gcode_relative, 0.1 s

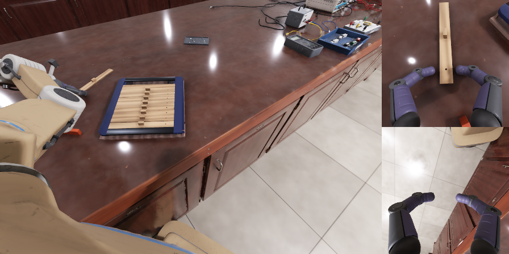R 414 -366 175, 0 0 -100, 17 99 0, 39, tips 0 -28 130, 0 27 131. L 397 728 5, 67 2 -74, 4 -100 1, 38, tips 0 28 130, 0 -27 131. Base. Head 28 50. Camera 106 37 463, 56 30 -77, 47 -88 0

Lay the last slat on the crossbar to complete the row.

T1 G91 G1 X0.0 Y0.0 Z0.0 A0.0 B0.0 C0.0 S38.7
T2 G91 G1 X0.0 Y0.8 Z1.9 A0.0 B0.0 C0.0 S38.6
